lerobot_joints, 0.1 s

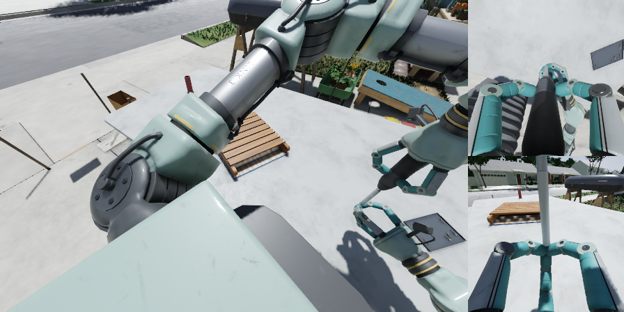R joints 26 40 -42 106 -82 37 -131, 494 -42 870, 33 93 -14, 79 -36 -50, 0, tips 0 -7 133, 6 4 133, -6 3 132. L joints 114 8 -102 86 -96 97 25, 491 -34 1030, 4 -4 -100, 93 -36 5, 28, tips 0 21 132, 19 -13 133, -18 -11 132. Torso joints 318. Base. Head 50 50. Camera 75 60 1347, 41 49 -77, 77 -64 0
{"right_j1.pos": 26.4, "right_j2.pos": 39.6, "right_j3.pos": -42.0, "right_j4.pos": 105.6, "right_j5.pos": -81.7, "right_j6.pos": 36.8, "right_j7.pos": -130.7, "right_grip.pos": 0, "right_thumb_x.pos": 0.0, "right_thumb_y.pos": -7.5, "right_thumb_z.pos": 133.0, "right_index_x.pos": 6.4, "right_index_y.pos": 4.2, "right_index_z.pos": 133.2, "right_middle_x.pos": -5.9, "right_middle_y.pos": 3.2, "right_middle_z.pos": 132.0, "left_j1.pos": 114.3, "left_j2.pos": 7.6, "left_j3.pos": -102.1, "left_j4.pos": 86.3, "left_j5.pos": -96.4, "left_j6.pos": 96.6, "left_j7.pos": 24.7, "left_grip.pos": 19, "left_thumb_x.pos": 0.0, "left_thumb_y.pos": 21.3, "left_thumb_z.pos": 131.9, "left_index_x.pos": 18.7, "left_index_y.pos": -13.3, "left_index_z.pos": 132.9, "left_middle_x.pos": -18.3, "left_middle_y.pos": -10.6, "left_middle_z.pos": 131.7, "t1.pos": 317.6, "forward.pos": 0.0, "left.pos": 0.0, "turn_left.pos": 0.0, "pan.pos": 50.1, "tilt.pos": 50.5}

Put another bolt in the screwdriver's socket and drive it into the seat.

{"right_j1.pos": 26.2, "right_j2.pos": 39.7, "right_j3.pos": -42.0, "right_j4.pos": 105.8, "right_j5.pos": -81.7, "right_j6.pos": 36.7, "right_j7.pos": -130.6, "right_grip.pos": 0, "right_thumb_x.pos": 0.0, "right_thumb_y.pos": -3.5, "right_thumb_z.pos": 130.0, "right_index_x.pos": 1.4, "right_index_y.pos": 0.2, "right_index_z.pos": 129.2, "right_middle_x.pos": -1.9, "right_middle_y.pos": 1.2, "right_middle_z.pos": 129.0, "left_j1.pos": 114.8, "left_j2.pos": 3.6, "left_j3.pos": -103.9, "left_j4.pos": 79.5, "left_j5.pos": -94.9, "left_j6.pos": 100.7, "left_j7.pos": 24.7, "left_grip.pos": 9, "left_thumb_x.pos": 0.0, "left_thumb_y.pos": 6.3, "left_thumb_z.pos": 119.9, "left_index_x.pos": 0.7, "left_index_y.pos": -1.3, "left_index_z.pos": 119.8, "left_middle_x.pos": -0.4, "left_middle_y.pos": 0.3, "left_middle_z.pos": 117.9, "t1.pos": 317.6, "forward.pos": -0.1, "left.pos": 0.0, "turn_left.pos": 0.0, "pan.pos": 49.9, "tilt.pos": 50.5}
